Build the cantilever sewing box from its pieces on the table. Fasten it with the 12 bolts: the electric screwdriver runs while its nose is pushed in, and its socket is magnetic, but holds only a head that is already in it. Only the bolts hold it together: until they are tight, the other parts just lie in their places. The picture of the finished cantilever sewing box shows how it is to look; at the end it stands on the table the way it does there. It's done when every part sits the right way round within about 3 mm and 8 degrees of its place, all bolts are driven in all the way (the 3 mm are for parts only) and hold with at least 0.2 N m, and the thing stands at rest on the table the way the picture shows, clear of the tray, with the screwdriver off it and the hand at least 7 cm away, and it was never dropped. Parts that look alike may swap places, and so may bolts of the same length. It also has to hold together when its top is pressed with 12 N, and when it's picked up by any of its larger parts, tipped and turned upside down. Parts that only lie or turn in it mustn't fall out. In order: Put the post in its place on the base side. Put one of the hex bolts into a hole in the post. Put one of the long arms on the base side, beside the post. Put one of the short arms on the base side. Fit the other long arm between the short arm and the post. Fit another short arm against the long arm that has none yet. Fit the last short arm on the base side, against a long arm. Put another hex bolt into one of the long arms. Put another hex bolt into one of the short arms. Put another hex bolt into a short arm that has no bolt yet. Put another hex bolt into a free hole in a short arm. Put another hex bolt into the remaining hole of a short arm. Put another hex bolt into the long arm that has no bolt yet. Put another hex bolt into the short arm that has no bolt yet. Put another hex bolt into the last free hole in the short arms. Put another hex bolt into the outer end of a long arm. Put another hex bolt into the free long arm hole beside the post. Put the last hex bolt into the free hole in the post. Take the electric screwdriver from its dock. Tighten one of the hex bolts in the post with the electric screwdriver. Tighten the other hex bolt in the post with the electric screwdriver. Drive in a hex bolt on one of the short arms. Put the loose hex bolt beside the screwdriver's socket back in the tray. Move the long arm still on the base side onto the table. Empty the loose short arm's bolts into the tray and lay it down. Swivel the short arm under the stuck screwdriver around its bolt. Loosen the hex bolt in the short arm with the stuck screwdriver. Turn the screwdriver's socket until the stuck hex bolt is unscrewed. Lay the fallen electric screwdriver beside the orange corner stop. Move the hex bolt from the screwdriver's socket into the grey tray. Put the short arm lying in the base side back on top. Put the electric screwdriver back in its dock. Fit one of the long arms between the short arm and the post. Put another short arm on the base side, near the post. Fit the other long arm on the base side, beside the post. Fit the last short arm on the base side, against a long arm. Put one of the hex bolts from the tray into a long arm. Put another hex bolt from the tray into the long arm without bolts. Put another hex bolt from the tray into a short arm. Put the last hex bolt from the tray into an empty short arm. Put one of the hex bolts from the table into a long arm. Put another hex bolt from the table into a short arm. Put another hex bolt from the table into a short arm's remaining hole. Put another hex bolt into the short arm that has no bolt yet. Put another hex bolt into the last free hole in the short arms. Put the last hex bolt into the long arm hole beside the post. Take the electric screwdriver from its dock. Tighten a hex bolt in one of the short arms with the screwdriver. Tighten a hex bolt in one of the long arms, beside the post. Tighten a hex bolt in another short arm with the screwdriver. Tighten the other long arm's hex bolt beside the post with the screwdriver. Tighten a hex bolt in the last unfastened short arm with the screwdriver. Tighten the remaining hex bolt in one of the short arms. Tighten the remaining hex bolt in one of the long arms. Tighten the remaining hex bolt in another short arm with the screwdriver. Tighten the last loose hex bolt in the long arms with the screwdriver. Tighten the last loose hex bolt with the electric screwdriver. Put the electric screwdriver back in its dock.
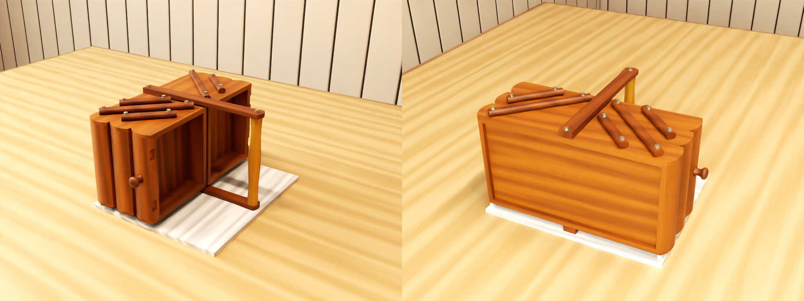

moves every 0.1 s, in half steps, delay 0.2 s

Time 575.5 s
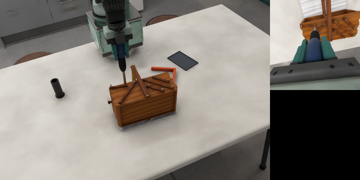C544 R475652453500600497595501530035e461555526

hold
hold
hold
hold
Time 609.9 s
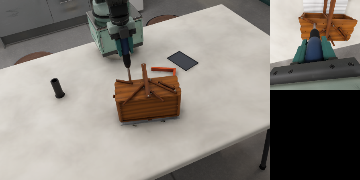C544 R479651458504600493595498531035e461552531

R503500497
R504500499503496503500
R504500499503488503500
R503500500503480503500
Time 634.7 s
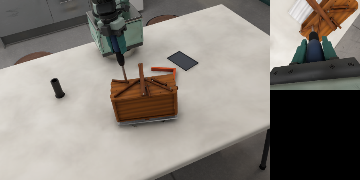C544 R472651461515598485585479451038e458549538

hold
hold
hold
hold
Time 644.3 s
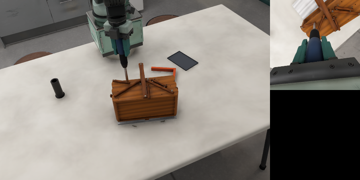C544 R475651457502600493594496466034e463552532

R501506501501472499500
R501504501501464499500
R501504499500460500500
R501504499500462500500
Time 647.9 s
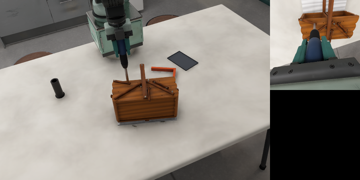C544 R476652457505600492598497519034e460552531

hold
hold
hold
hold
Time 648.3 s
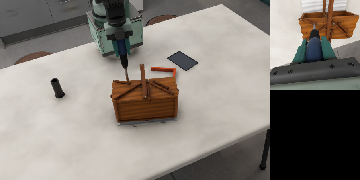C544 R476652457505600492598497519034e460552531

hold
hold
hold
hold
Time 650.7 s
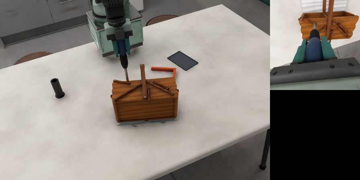C544 R476652457505600492598497519034e460552531

R499502501501500499500
R497504503
R497504500
R499506499
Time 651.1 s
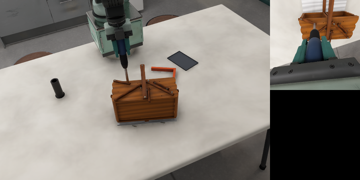C544 R476652457505600491598497519034e460552532

hold
R499506499
hold
hold
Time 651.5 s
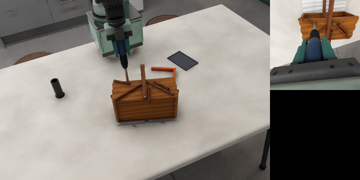C544 R476652457505600492598496519034e460552531

hold
hold
R497506500
R497504500
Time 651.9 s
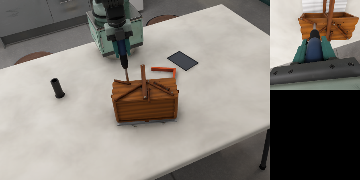C544 R476653457505599492598496519034e460552531

hold
hold
hold
R497504500
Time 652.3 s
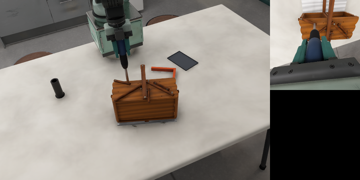C544 R476653457505599491598496519035e460552531

hold
hold
hold
hold
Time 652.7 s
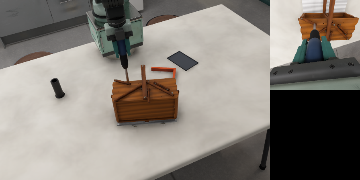C544 R476653457505599491598497520035e460552531

hold
hold
R497506500
R497504500
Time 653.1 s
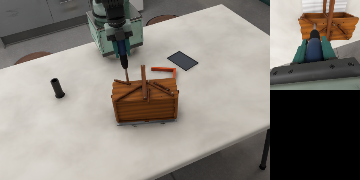C544 R476653457505600491598497520035e460552531

hold
R496504498
R497504500
hold
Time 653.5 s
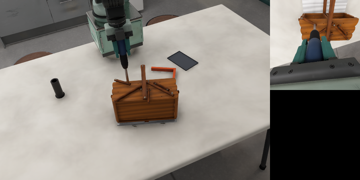C544 R476653457505600491598497519034e460552531

hold
R497506500
R497504500
R497502500
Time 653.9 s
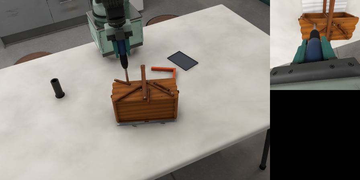C544 R476653457505599491598497519034e460552531

hold
hold
hold
hold
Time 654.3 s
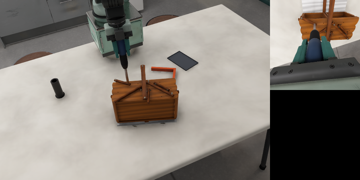C544 R476653457505599491598497519034e460552531

hold
hold
hold
hold
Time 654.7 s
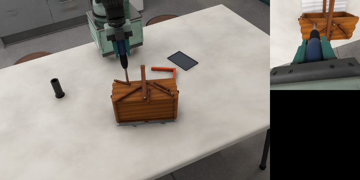C544 R476653457505599491598497519034e460552531

hold
hold
hold
hold
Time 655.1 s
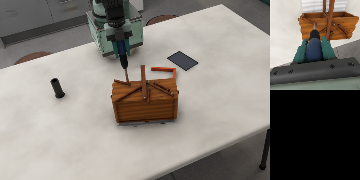C544 R476653457505599490598497519034e460552531

hold
hold
hold
hold
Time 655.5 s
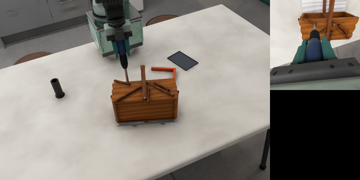C544 R476653457505599490598496519034e460552531

hold
hold
hold
hold
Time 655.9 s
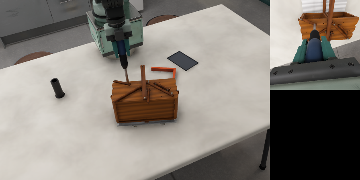C544 R476653457505599491598496519034e460552531

hold
R500504500
R500502503
R500500503
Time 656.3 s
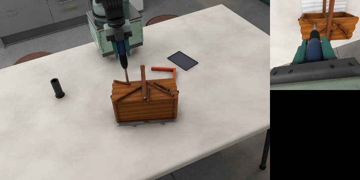C544 R476653457505599491598496519034e460552531

hold
hold
hold
hold
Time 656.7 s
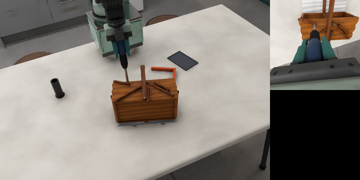C544 R476653457505599490598496519034e460552531

hold
hold
hold
hold
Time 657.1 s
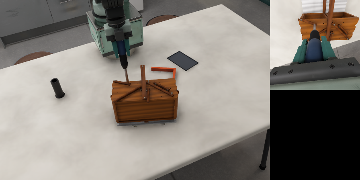C544 R476653457505599491598496519034e460552531

hold
R500504500
R500500500
hold
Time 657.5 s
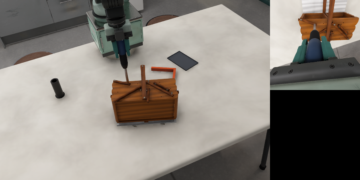C544 R476653457505599491598497519034e460552531

hold
R500496500
R499494501
R500492500
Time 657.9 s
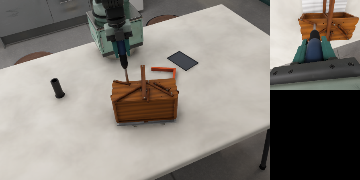C544 R476653457505599491598496519034e460552531

hold
R500490500
hold
R500490500
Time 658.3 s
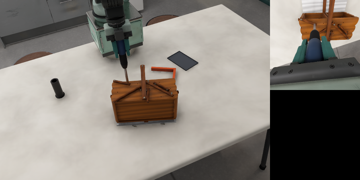C544 R476653457505599491598496519034e460552531

R501490501
hold
hold
hold
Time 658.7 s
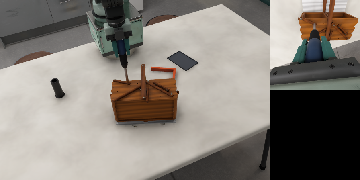C544 R476652457505599492598496519034e460552532

hold
hold
hold
hold
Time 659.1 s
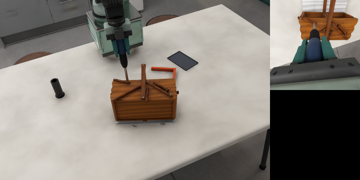C544 R476652457505599491598497519034e460552532

hold
R501498501
hold
R501500501
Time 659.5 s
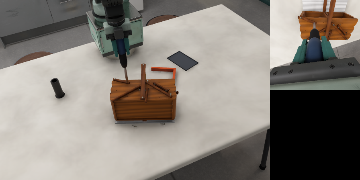C544 R475651457505599491598497519034e460552532

hold
R503498500
hold
hold
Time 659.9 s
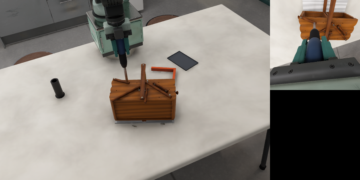C544 R475651457505600492598497519034e460552532

hold
hold
hold
hold
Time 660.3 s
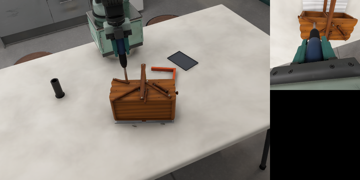C544 R475651457504600491598497519034e460552532

hold
hold
hold
hold
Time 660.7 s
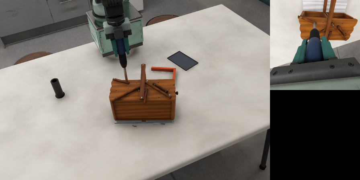C544 R475651457504600492598497519034e460552532

hold
hold
hold
hold
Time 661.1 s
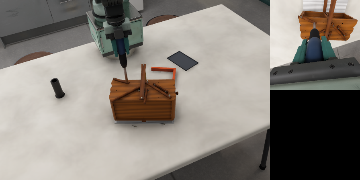C544 R475651457504600491598497519034e460552532

hold
hold
hold
hold
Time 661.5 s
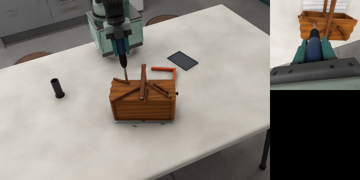C544 R475651457504600491598497519034e460552532

hold
hold
hold
hold
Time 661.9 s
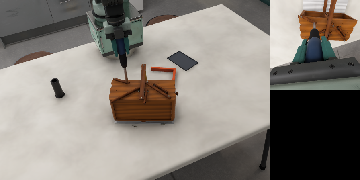C544 R475651457505599491598497519034e460552532

hold
hold
hold
hold
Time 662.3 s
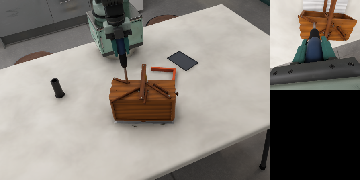C544 R475651457505599491598497519034e460552532

hold
R501504501
hold
hold
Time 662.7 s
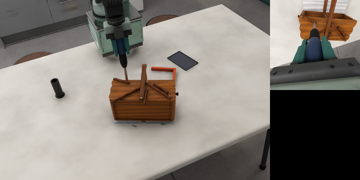C544 R475651457505600491598497519034e460552532

R501506499
R501506499
hold
hold
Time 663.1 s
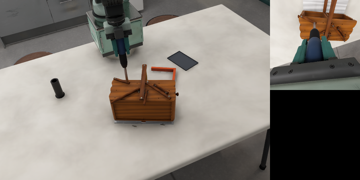C544 R475652457505599491598497519034e460552532

hold
hold
hold
R500502500
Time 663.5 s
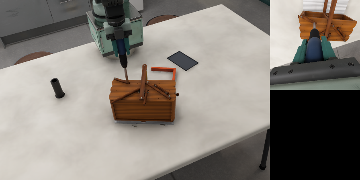C544 R476651457505599491598497519034e460552532

hold
hold
hold
hold
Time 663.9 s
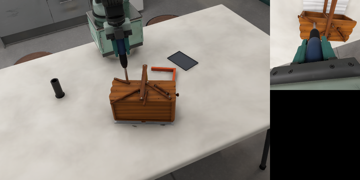C544 R476651457505599491598497519034e460552532

hold
hold
hold
hold
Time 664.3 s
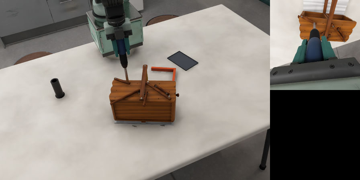C544 R476651457505599491598496519034e460552532

hold
hold
hold
hold
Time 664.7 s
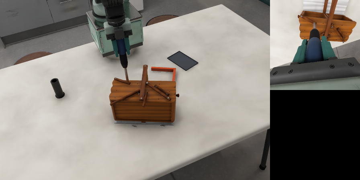C544 R476651457506599491598496519034e460552532

hold
hold
hold
hold
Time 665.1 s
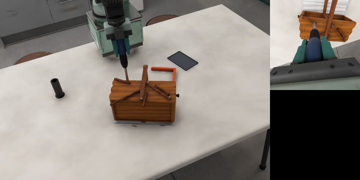C544 R476652457505599491598496519034e460552532

hold
hold
hold
hold
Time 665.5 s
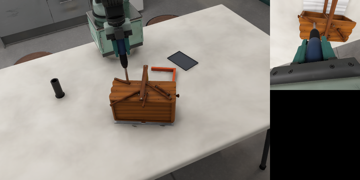C544 R476652457506599491598496519034e460552532

hold
hold
hold
hold
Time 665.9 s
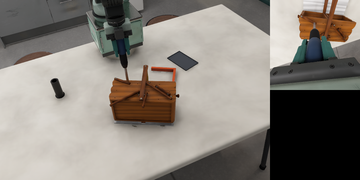C544 R476652457505599491598496519034e460552532

hold
hold
hold
R500502500
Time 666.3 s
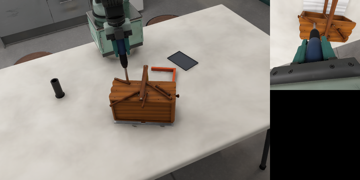C544 R476652457506599492598496519034e460552532

hold
R499500499
hold
hold
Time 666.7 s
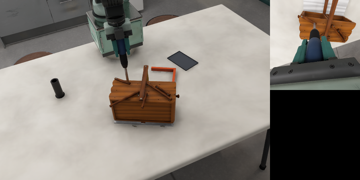C544 R476652457505600492598496519034e460552532

hold
hold
hold
hold
